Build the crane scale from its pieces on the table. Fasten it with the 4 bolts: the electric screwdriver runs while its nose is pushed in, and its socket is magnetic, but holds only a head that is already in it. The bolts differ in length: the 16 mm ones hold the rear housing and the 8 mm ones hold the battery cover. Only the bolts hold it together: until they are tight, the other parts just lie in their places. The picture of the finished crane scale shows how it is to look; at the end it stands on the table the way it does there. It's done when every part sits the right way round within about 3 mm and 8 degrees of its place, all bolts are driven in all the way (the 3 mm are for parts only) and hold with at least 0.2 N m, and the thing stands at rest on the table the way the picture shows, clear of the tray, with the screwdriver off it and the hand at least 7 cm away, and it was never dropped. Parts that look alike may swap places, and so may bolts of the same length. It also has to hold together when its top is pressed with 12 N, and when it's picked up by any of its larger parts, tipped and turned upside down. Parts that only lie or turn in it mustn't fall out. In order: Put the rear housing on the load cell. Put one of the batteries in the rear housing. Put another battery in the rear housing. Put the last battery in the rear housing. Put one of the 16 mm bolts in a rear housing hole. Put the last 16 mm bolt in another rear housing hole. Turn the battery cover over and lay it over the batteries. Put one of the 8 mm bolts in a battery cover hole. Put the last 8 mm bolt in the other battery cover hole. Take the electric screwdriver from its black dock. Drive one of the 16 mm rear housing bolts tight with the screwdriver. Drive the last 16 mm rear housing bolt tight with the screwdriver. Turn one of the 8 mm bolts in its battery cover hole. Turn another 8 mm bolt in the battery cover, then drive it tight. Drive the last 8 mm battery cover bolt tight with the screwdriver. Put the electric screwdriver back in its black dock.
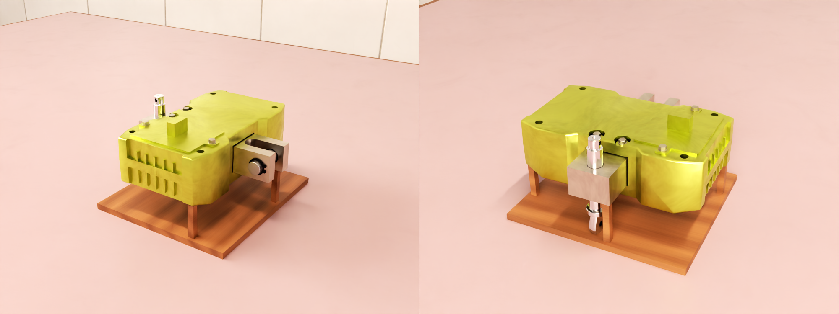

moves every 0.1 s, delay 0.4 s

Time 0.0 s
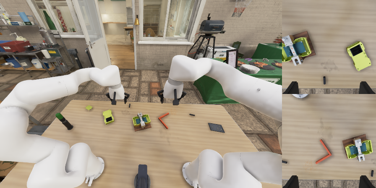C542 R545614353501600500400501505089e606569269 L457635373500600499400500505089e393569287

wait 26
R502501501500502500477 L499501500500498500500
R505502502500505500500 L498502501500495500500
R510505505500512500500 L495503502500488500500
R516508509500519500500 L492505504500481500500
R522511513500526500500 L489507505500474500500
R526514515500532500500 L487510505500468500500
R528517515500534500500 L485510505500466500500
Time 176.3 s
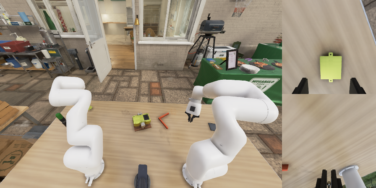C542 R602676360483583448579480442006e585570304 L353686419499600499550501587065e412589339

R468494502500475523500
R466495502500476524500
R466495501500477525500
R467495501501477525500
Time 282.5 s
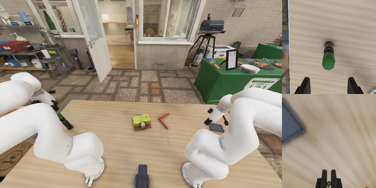C542 R640684359467594487442469424006e601570298 L335639359499600500600501507059e412565287

R461492508517472514500
R462492508518473513500
R463494509519474513500
R462495509519474513500
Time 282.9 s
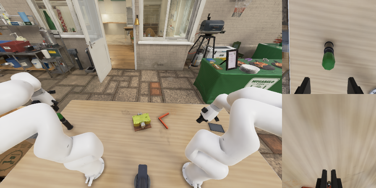C542 R623681362454588489486480403006e599569297 L335639359499600500600501507059e412565287

R462495508520474513500
R461494507522475513500
R461494506522477513500
R462494507523478512500
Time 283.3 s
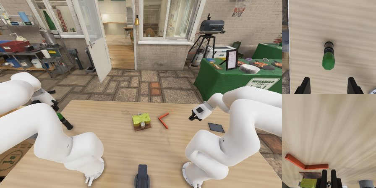C542 R606678366442581490527508404006e597568296 L335639359499600500600501507059e412565287

R461495507524478512500
R461495507525478512500
R462495507526480512500
R462495507527481512500
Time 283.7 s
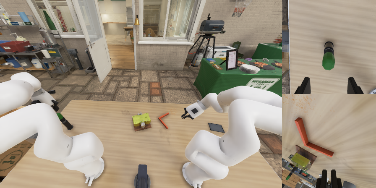C542 R590676369431572491554544428006e596568296 L335639359499600500600501507059e412565287

R462496507527482512500
R461496507528482512500
R462496507528483511500
R462496507529484511500
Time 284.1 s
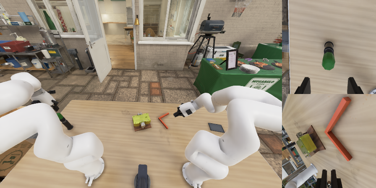C542 R573673372421561493560574470006e594569298 L335639359499600500600501507059e412565287

R461496507530485511500
R462497506530487511500e505504509
R462497506531488511500
R463497507532489512500
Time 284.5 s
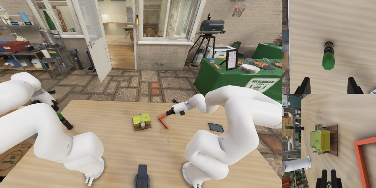C542 R556672375414550494548586518006e594570301 L335639359499600500600501507059e412565287

R462497507532489511500
R461498507532490511500
R461498507533492510500
R464500506532494510500
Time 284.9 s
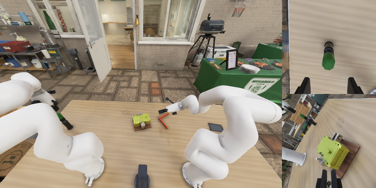C542 R540670378407537496526573563006e596571305 L335639359499600500600501507059e412565287

R465502506531495510500
R470506506526496508500
R477511504520497506500
R487515504513499504500
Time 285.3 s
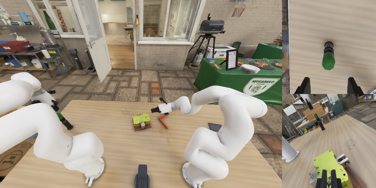C542 R523669381403524497506537593006e597575312 L335639359499600500600501507059e412565287

R494518501
R500515502502501500500
R501511501
R500506500
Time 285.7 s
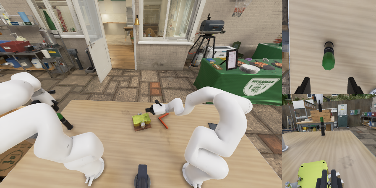C542 R512673383401513497498503600006e599582321 L335639359499600500600501507059e412565287

hold
hold
hold
hold
